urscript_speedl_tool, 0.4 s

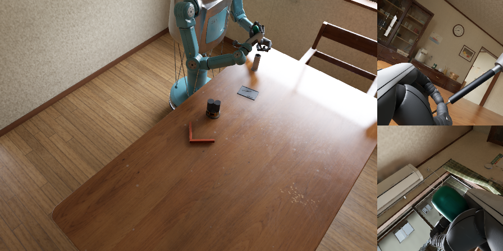R 398 937 1475, 6 -38 92, 89 -39 -22, 0, tips 11 39 123, 18 44 122, 6 42 75. L 465 1129 1461, -40 18 -90, -85 28 44, 0, tips 19 -40 106, 19 -53 107, 7 -45 63. Base. Camera 2031, 1 79 61, 100 -1 0

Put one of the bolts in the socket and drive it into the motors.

speedl(in_tool([0.000, 0.000, 0.000, 0.00, 0.00, 0.00]), a=5) # right
rq_move(255) # right
set_thumb([0.000, 0.000, 0.000]) # right
set_index([0.000, 0.000, 0.000]) # right
set_middle([0.000, 0.000, 0.000]) # right
speedl(in_tool([0.000, 0.000, 0.000, 0.00, 0.00, 0.00]), a=5) # left
rq_move(246) # left
set_thumb([-0.003, 0.012, 0.001]) # left
set_index([-0.001, -0.014, 0.000]) # left
set_middle([0.000, 0.004, 0.014]) # left
set_base([0.000, 0.000, 0.000])
